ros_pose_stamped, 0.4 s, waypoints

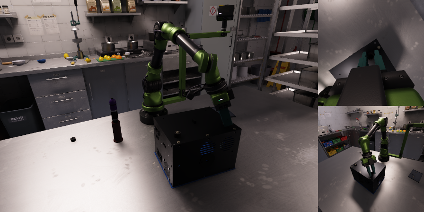R 479 79 202, 19 33 -93, 87 -50 0, 23. Camera 886 -369 524, -83 38 -42, 43 90 -3
pose: {position: {x: 0.4789, y: 0.0793, z: 0.2018}, orientation: {x: -0.849, y: -0.492, z: -0.166, w: 0.096}}
gripper: {position: 0.0227}

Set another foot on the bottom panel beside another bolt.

pose: {position: {x: 0.4790, y: 0.0793, z: 0.1958}, orientation: {x: -0.849, y: -0.492, z: -0.166, w: 0.096}}
gripper: {position: 0.0000}
